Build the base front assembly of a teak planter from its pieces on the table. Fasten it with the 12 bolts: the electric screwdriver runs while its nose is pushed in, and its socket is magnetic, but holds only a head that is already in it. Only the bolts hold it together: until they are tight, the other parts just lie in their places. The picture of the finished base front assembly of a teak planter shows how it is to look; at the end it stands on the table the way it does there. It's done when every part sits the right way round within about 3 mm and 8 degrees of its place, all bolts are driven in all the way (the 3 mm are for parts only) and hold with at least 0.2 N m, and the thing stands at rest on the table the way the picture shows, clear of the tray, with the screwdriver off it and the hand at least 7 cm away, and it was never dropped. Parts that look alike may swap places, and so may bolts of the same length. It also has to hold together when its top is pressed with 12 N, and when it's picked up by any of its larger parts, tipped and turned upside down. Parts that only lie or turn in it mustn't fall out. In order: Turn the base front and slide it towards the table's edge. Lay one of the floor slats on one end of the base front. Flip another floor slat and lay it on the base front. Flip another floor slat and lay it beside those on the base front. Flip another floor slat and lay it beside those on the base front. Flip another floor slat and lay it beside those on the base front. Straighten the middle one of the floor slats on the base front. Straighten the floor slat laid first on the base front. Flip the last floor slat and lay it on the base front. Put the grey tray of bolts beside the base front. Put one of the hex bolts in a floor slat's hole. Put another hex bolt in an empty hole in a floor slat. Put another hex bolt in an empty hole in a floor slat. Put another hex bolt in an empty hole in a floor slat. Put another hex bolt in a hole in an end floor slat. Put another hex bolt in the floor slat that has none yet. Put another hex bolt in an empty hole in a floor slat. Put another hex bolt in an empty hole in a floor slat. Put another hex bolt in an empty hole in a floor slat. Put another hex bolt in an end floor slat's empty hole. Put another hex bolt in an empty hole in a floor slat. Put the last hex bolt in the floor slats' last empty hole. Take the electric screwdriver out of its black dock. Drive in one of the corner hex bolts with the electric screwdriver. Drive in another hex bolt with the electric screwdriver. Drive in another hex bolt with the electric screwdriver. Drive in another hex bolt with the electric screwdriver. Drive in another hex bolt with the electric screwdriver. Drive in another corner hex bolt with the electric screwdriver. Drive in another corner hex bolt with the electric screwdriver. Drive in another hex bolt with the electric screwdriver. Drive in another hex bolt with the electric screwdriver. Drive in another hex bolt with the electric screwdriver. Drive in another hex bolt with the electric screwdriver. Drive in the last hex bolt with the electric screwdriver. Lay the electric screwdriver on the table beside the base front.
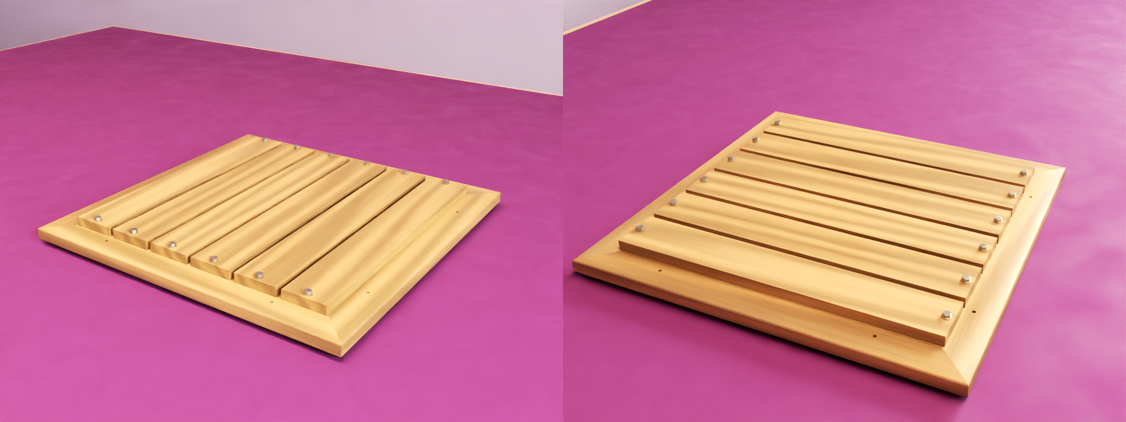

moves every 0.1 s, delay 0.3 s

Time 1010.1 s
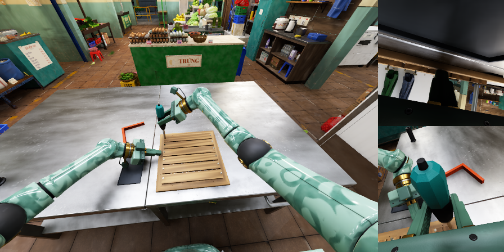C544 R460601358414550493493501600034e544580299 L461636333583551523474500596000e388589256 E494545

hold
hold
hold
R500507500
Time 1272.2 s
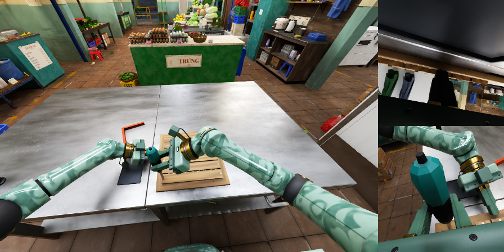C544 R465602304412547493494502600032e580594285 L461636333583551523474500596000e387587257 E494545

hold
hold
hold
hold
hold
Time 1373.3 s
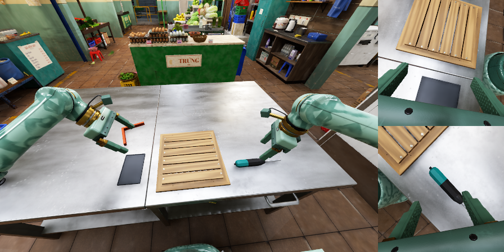C544 R568605321480598509541500591072e628554263 L440595326559580509514501401110e376571258 E494545

hold
hold
hold
hold
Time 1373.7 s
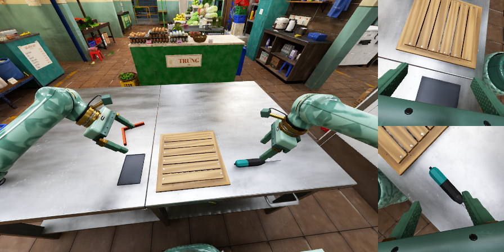C544 R568605321480598509541500591072e628554263 L440595326559580509514501401110e376571258 E494545

done
